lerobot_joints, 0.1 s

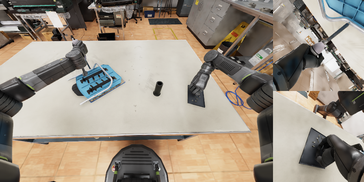R joints 89 44 -90 50 114 -110 -143, 506 -370 760, 0 6 -100, -87 49 3, 0, tips 18 40 107, 19 53 109, 7 44 74, -10 40 66, -21 39 59. L joints 84 49 -80 85 -1 -58 -6, 723 414 935, 50 86 -9, -85 51 13, 0, tips 36 -62 104, 20 -35 71, 5 -34 71, -9 -29 67, -21 -28 66. Torso joints 181. Base. Camera 157 1 1253, 59 1 -81, 1 -100 0
{"right_j1.pos": 89.4, "right_j2.pos": 43.5, "right_j3.pos": -90.4, "right_j4.pos": 50.0, "right_j5.pos": 114.2, "right_j6.pos": -109.7, "right_j7.pos": -143.1, "right_grip.pos": 0, "right_thumb_x.pos": 17.6, "right_thumb_y.pos": 39.8, "right_thumb_z.pos": 107.0, "right_index_x.pos": 19.5, "right_index_y.pos": 52.6, "right_index_z.pos": 108.6, "right_middle_x.pos": 6.6, "right_middle_y.pos": 43.8, "right_middle_z.pos": 73.9, "right_ring_x.pos": -9.8, "right_ring_y.pos": 40.4, "right_ring_z.pos": 65.8, "right_little_x.pos": -21.1, "right_little_y.pos": 39.0, "right_little_z.pos": 59.3, "left_j1.pos": 84.5, "left_j2.pos": 49.3, "left_j3.pos": -79.7, "left_j4.pos": 85.5, "left_j5.pos": -0.9, "left_j6.pos": -58.4, "left_j7.pos": -5.6, "left_grip.pos": 0, "left_thumb_x.pos": 35.5, "left_thumb_y.pos": -62.2, "left_thumb_z.pos": 103.6, "left_index_x.pos": 19.6, "left_index_y.pos": -35.2, "left_index_z.pos": 71.5, "left_middle_x.pos": 5.3, "left_middle_y.pos": -33.9, "left_middle_z.pos": 71.1, "left_ring_x.pos": -8.8, "left_ring_y.pos": -29.5, "left_ring_z.pos": 66.6, "left_little_x.pos": -21.3, "left_little_y.pos": -28.3, "left_little_z.pos": 65.5, "t1.pos": 181.2, "forward.pos": 0.0, "left.pos": 0.0, "turn_left.pos": 0.0}

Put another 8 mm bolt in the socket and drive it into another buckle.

{"right_j1.pos": 89.7, "right_j2.pos": 43.8, "right_j3.pos": -90.1, "right_j4.pos": 50.4, "right_j5.pos": 114.2, "right_j6.pos": -110.0, "right_j7.pos": -142.7, "right_grip.pos": 0, "right_thumb_x.pos": 17.6, "right_thumb_y.pos": 41.7, "right_thumb_z.pos": 104.4, "right_index_x.pos": 19.5, "right_index_y.pos": 49.5, "right_index_z.pos": 105.9, "right_middle_x.pos": 6.6, "right_middle_y.pos": 43.8, "right_middle_z.pos": 71.9, "right_ring_x.pos": -9.8, "right_ring_y.pos": 40.4, "right_ring_z.pos": 63.8, "right_little_x.pos": -21.1, "right_little_y.pos": 39.0, "right_little_z.pos": 57.3, "left_j1.pos": 84.5, "left_j2.pos": 49.3, "left_j3.pos": -79.6, "left_j4.pos": 85.5, "left_j5.pos": -0.9, "left_j6.pos": -58.4, "left_j7.pos": -5.6, "left_grip.pos": 0, "left_thumb_x.pos": 34.2, "left_thumb_y.pos": -64.9, "left_thumb_z.pos": 101.6, "left_index_x.pos": 20.7, "left_index_y.pos": -45.2, "left_index_z.pos": 54.5, "left_middle_x.pos": 4.7, "left_middle_y.pos": -45.0, "left_middle_z.pos": 55.1, "left_ring_x.pos": -10.6, "left_ring_y.pos": -43.2, "left_ring_z.pos": 54.2, "left_little_x.pos": -22.2, "left_little_y.pos": -40.4, "left_little_z.pos": 45.7, "t1.pos": 181.2, "forward.pos": -0.1, "left.pos": 0.1, "turn_left.pos": 0.0}
